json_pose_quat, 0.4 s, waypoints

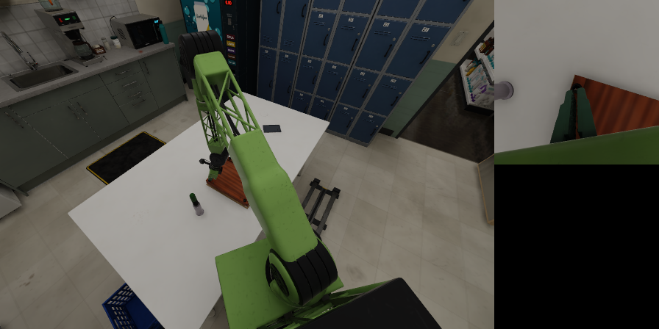R 690 177 66, 14 34 -93, 93 -36 2, 6. Base. Head -19 50. Camera 13 169 964, 61 -21 -77, -33 -94 0
{"arm": {"position": [0.690, 0.177, 0.066], "rotation": [0.100, -0.808, -0.559, -0.158], "gripper": 0.006}, "base": [0.000, 0.000, 0.000], "head": [-0.335, 0.872]}

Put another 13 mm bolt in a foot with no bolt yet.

{"arm": {"position": [0.690, 0.177, 0.062], "gripper": 0.000}, "head": [-0.333, 0.872]}
